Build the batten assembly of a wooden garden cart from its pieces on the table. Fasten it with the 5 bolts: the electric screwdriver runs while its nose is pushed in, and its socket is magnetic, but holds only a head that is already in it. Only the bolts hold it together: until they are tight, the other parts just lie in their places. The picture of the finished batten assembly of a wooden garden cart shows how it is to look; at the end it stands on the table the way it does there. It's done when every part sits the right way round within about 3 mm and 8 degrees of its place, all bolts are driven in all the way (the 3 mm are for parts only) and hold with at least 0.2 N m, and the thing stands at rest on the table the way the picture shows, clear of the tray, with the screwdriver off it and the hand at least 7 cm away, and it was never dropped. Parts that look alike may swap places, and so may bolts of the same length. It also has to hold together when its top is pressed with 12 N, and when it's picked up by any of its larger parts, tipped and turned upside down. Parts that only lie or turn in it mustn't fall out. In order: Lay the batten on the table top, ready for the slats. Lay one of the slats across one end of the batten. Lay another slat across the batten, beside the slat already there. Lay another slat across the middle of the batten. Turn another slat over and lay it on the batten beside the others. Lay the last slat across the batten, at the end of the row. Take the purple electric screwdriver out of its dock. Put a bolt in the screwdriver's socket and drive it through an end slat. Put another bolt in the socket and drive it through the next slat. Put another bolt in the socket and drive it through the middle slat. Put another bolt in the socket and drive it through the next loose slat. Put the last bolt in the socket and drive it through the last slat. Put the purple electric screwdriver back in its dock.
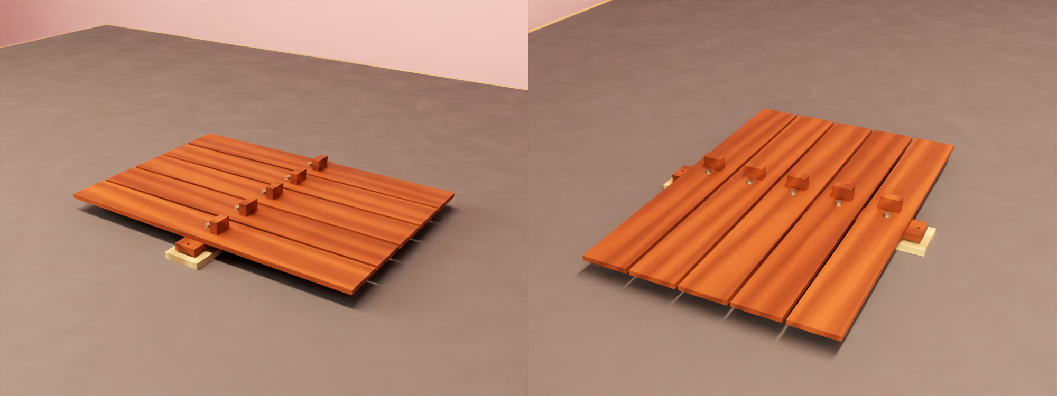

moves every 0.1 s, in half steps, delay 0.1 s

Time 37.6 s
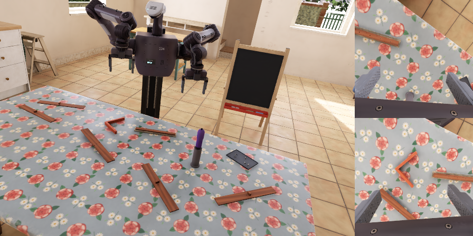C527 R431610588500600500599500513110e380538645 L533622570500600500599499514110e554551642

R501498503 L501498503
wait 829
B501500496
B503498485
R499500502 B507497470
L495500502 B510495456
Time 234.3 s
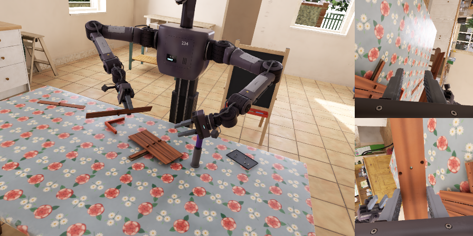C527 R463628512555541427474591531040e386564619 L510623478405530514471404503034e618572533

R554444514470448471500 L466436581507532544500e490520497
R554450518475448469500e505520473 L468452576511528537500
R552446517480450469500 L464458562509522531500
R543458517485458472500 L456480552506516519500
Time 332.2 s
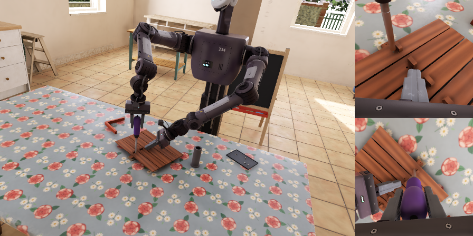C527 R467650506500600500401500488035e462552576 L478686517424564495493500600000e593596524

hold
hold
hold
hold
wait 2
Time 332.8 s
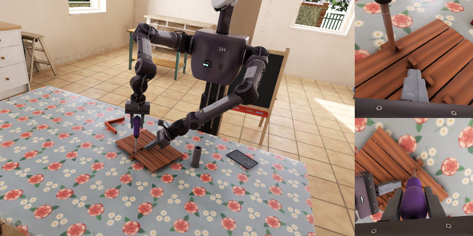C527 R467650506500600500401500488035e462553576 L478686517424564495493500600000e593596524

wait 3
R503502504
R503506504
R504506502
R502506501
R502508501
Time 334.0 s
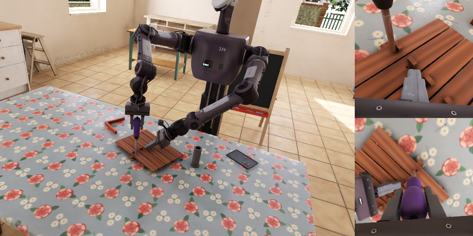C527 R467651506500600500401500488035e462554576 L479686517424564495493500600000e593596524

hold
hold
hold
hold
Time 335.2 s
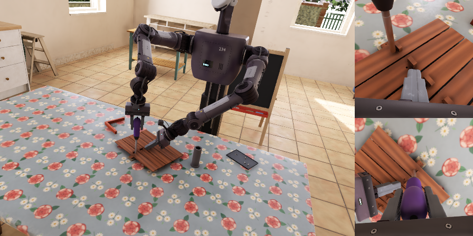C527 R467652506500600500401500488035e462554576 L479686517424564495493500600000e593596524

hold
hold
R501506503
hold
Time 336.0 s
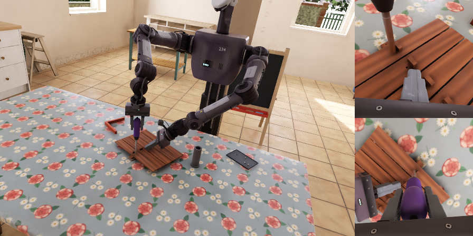C527 R467652506500600500401500488035e462554576 L479686517424564495493500600000e593596524

hold
R502506501
hold
R503508504
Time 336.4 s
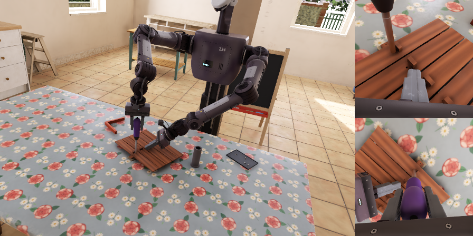C527 R467652506500600500401500488035e462554575 L479686517424564495493500600000e593596524

hold
hold
R503508504
hold
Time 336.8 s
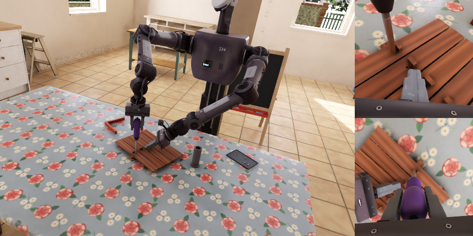C527 R467652506500600500401500488035e462554576 L479686517424564495493500600000e593596524

R503508504
hold
hold
hold
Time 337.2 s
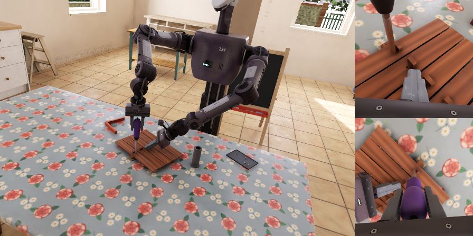C527 R467653506500600500401500487035e462554576 L479686517424564495493500600000e593596524

hold
hold
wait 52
R503504504
R503496504
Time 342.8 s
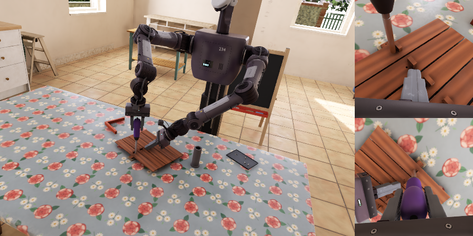C527 R467652506500600500401500488035e462554576 L479686517424564495493500600000e593596524

R503482504
R504466504
R507442508 L508496502
R513430513 L516490504
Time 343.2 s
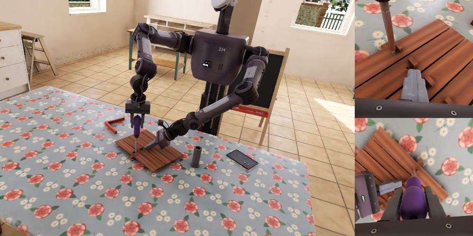C527 R468644507500600500401500488035e461550578 L479686517424565495493500600000e593596524

R520426519 L529478504
R524424523502500501500 L548468506499500497500
R525430526 L566468516501500494514
R526440524e504460513 L579472526501500489506
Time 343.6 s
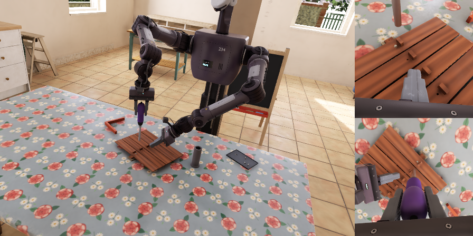C527 R472630511500600500401500488035e460542583 L489681519426567495493500600000e603590519

R521456520 L587484537501500485500
R513470513e509478505 L589494545502500479500
R507484508 L589502550502500474505
L593504551503500472500
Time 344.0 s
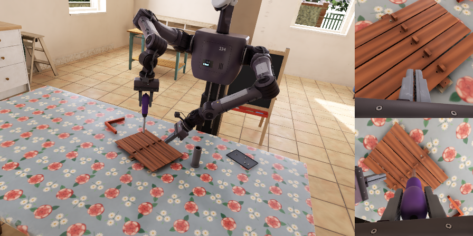C527 R475623514500600500401500488035e460536585 L511679530439579495493500600002e613582516

L596506549503500472500e523470494
R503498504 L598508541501502471500
L599508534501502471504
L601508531501502471500
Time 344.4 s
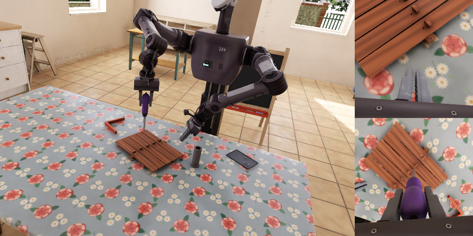C527 R475623514500600500401500488035e460537585 L532680538456590497494500600007e620576515

L604508526501504471500
L607506518501506471500e538492501
Re504500493 L610504513501508471500
L610504509501512471500e542496506
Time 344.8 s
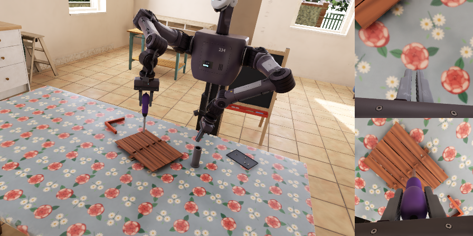C527 R475623514500600501401500488035e460537585 L553681542474596499498500600007e628572515

Re504498493 L606504502499514470506e547504508
L606504493499514470500
L602498484498514477500e554498514
Re505504494 L601500482498514481500e577514525
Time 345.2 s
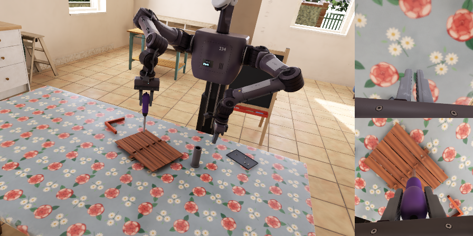C527 R475623514500600500401500488035e460537585 L576682540493600500509500600013e639572517

L599496476498514486497e587508535
L599500474499514493500e593500547
L591504474500512496500e594502554
L579498477501510498506
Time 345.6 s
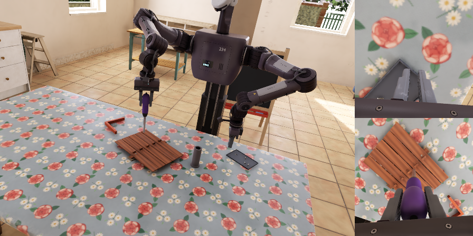C527 R475623514500600501401500488035e460536585 L598682535500600500519500598010e661573528

L564500481500508500500e559498548
L539502489498506499500
L519496494498504499500
L506496496
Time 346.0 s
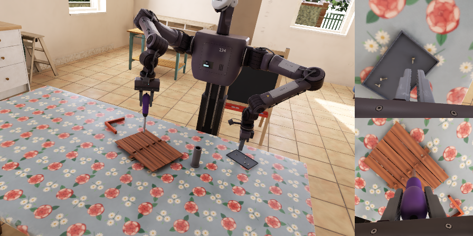C527 R475623514500600500401500488035e461537585 L608682531500600500524500597009e671572536

hold
hold
hold
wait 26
L499502502
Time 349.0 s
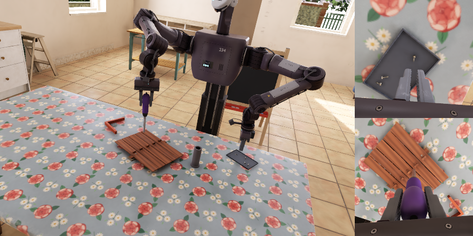C527 R475623514500600500401500488035e461537585 L608682531500600500524500597009e671572536

L496510503
L496520504500502500500e489514490
L494530504
L494536504500502500500
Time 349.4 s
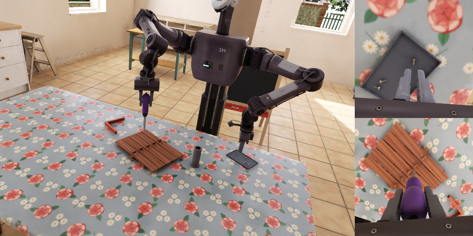C527 R475623514500600500401500488035e461537586 L607686531501600500525500597009e669575535

L494532504500502500500
L496524503
L499514502
L501506503
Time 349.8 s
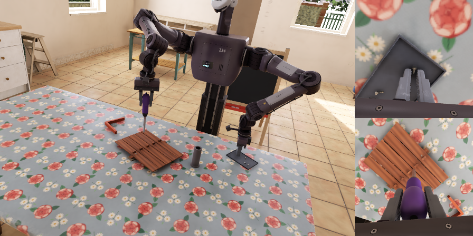C527 R475623514500600500401500488035e461537586 L606692532501600500526499597009e666577532

L502502501
hold
hold
L502502501500500500491
hold
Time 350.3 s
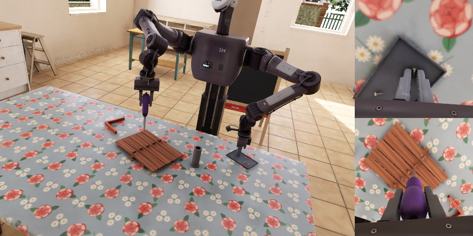C527 R475623514500600500401500488035e461537585 L606692532500600500526500597009e666577533

hold
hold
L501502503
hold
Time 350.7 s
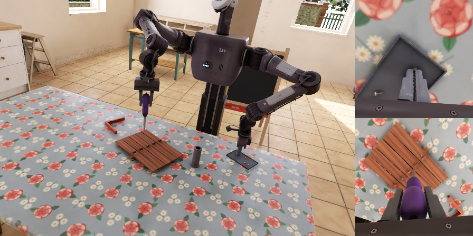C527 R475623514500600500401500488035e461537585 L606692531500600500526500597002e666577533

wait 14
L501494503
L499486502
L496470500
L490458502500498500500
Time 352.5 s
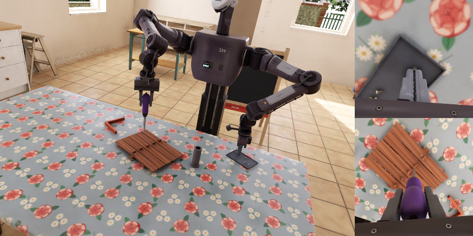C527 R475623514500600500401500488035e461537586 L605688531500600500526500597002e667576533

L477456502500492500500
L459462502500486500500
L435472496500482500500
L417480496500476500500
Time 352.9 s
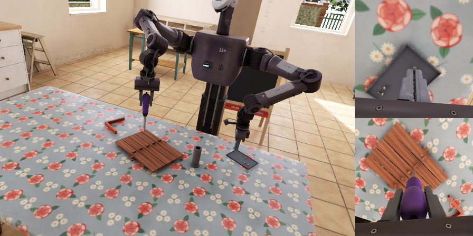C527 R475623514500600500401500488035e461537586 L596681531500600500516500599002e662575529

R499498502 L408484496500474500500
L405486497500472504500
L403486496497470514500
L403488496497470523500
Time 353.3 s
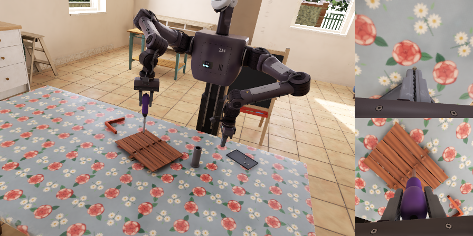C527 R475623514500600500401500488035e461537586 L572678529493600499492501600002e645577520

L400490494494470533500
L395492490493472541500
L395494490490472546500
L396494492486474549500
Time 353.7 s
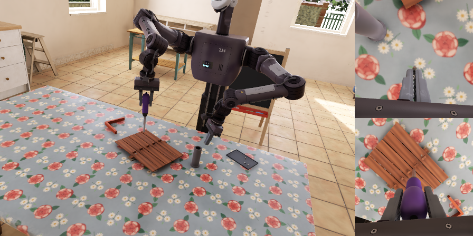C527 R475623514500600500401500488035e461537586 L549676527464593489470500595002e643583520

L394494491484478550500e497540510
L394492489481484551500
L396490488480490548500
L401490488479494546500
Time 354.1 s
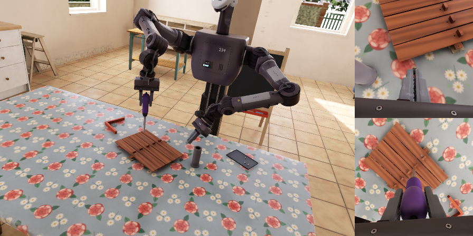C527 R475623514500600500401500488035e461537585 L525675524436572473460499592002e640593522

L403490489479498546500
L402488491477500545500
L402490491478500543500e421554514
L404492490479500541500
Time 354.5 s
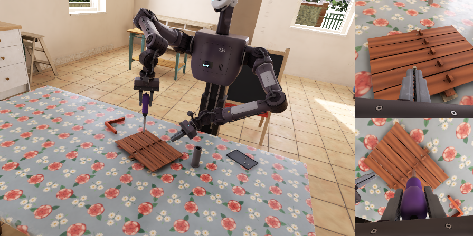C527 R475623514500600500401500488035e461537585 L502673522417543464460499591002e626605524

L410490488481500537500
L417490487484500532500
L426492483488500523500
L437494479493500514500
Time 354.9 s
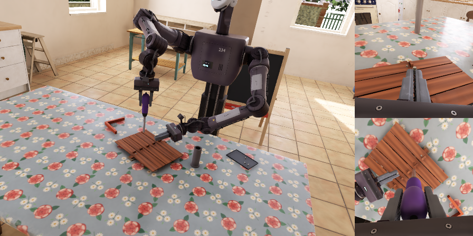C527 R475623514500600500401500488035e461537586 L483671518410520461460499592002e609615531

L450496479495500506500
L463496481
L476498486
L487498491
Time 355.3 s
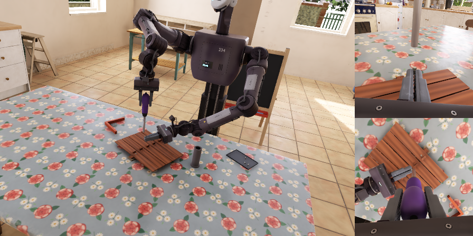C527 R475623514500600500401500488035e461537586 L475671514410518460460500592002e601617534

hold
hold
hold
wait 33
R503502504
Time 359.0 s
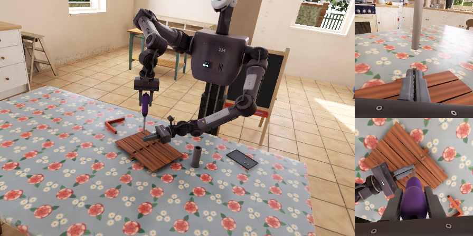C527 R475623514500600500401500488035e461537586 L475671514410518460460500592002e600617534

R503516504
R502528505
R502528505
R501522503
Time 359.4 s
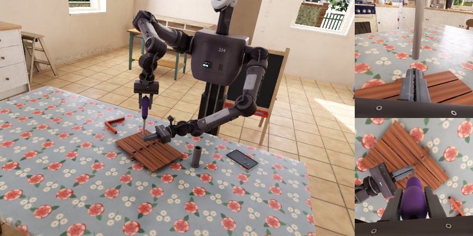C527 R475629514500600500401500488035e460539585 L475671514410518460460500592002e600617534

R502512501 L502496501
R503504504
R504500504
R504498502499504502500
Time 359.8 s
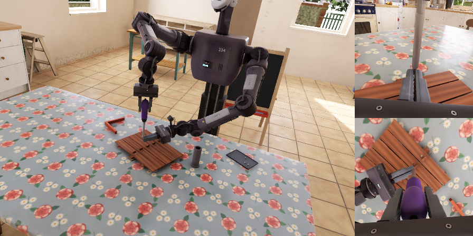C527 R475631515500600500401500488035e459541585 L475671514410518460460500592002e600616534

R502498501500516500500
R502498501500526500500
R502498501500532500500
R501496503499534502500
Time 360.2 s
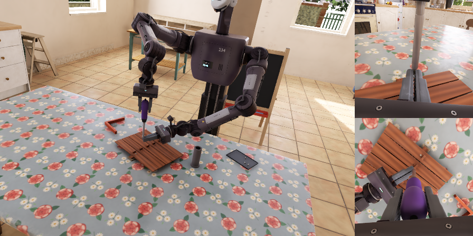C527 R475631514500600501400500506035e459542585 L475671514410519460460500592001e600616534

R502496505499536502500
R502498505500538500500
R504498504502538501500
R505496503502536501500e511492492
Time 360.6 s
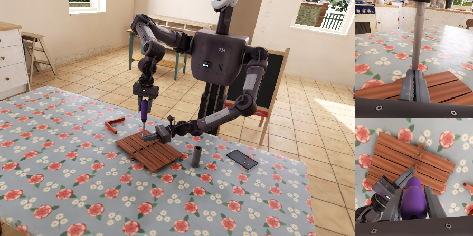C527 R475631515500600500407500537035e457544585 L474671514410519461460500592002e600616534

R505496503502536501500
R505496503502538501500e509498491
R505496503502538501500
R504496502500536500500
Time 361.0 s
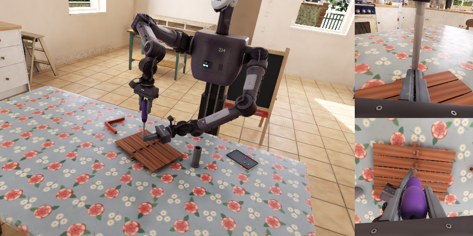C527 R475631515499600500422499562035e458542585 L475671514410518460460500592002e600617534

R504498502500536500500
R502496501501536498500e509496491
R504496502501536498500
R504496504502538501500e505498494
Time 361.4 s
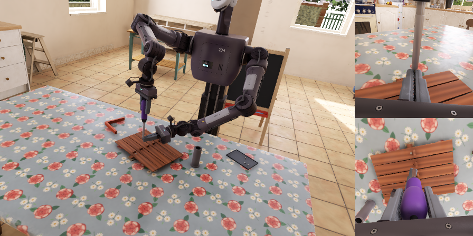C527 R475631514500600500440500580035e458542585 L475671514410518460460500592001e600617534

R504496504502538501500
R503496504500536500500
R503498504501536498500e505500494
R504498502503528499500e511490492
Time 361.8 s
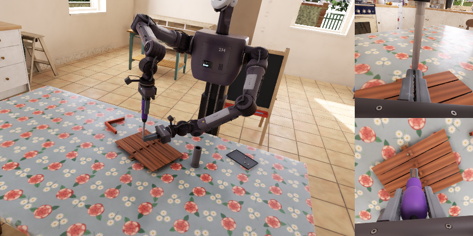C527 R475631515500600500465500594035e458542585 L475671514410518460460500592002e600616535

R505498503502504501500
R504498504502484501500
R503498504501472498500
R502498505501470498500
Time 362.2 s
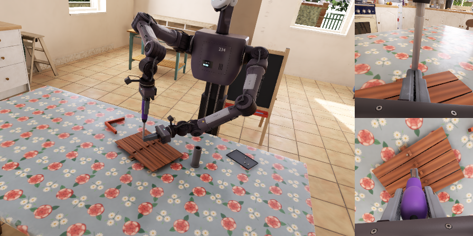C527 R475631514500600500458500591035e459541585 L475671514410518460460500592001e600616535

hold
R503496504502496501500
R504496502
hold
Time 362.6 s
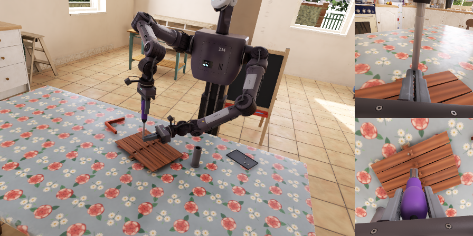C527 R475631515500600500452500588035e459541585 L475671514410518460460500592002e600616535

hold
hold
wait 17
L502498501500500500514
L502498501500500500511
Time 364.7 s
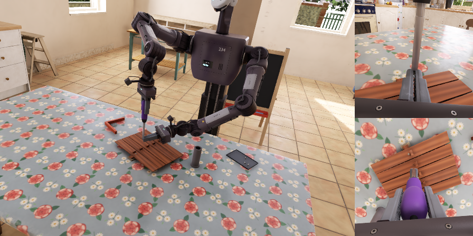C527 R475631515500600500452500588035e459541585 L475671514410519461460500592002e600616535

hold
hold
L505498503
L512496506
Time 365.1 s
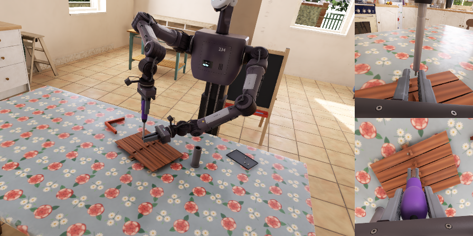C527 R475632515500600501452499588035e459541584 L475671514410519460460500592013e600616535

L520496510
L529498514503504495500
R504498502 L535504520505510487496
R504504502 L532510525507518477500
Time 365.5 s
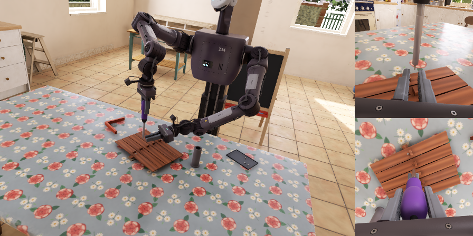C527 R475632515500600501452499588035e459541584 L481672518410526466465501594007e606614531

R504512502500504500500 L528520530510524467500
R504522502500506500500 L521526529512528459500
R504530500500506500500 L518530527512530454493
R505534503500506500500 L514530521509526460500
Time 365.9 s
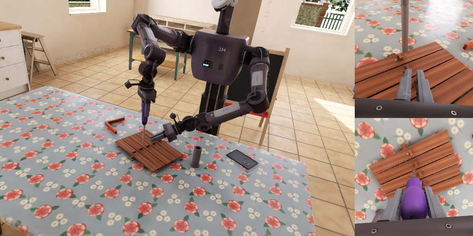C527 R475637514500600501455499589035e459544583 L485677523416552485483501598000e609603523

R505532503498506499500e505514491 L512526515504520471500
R504520502 L508518511503512481500e477482493
R504508502499502502500 L505510507502506492500
L503504504
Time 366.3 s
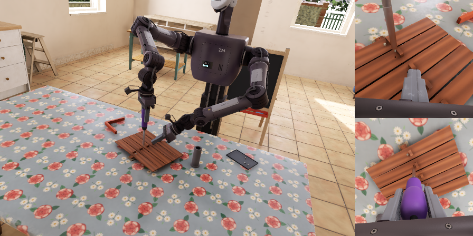C527 R476643514500600500458500591035e459546583 L486682525424564494493500600000e605598521

R505498503
hold
hold
hold
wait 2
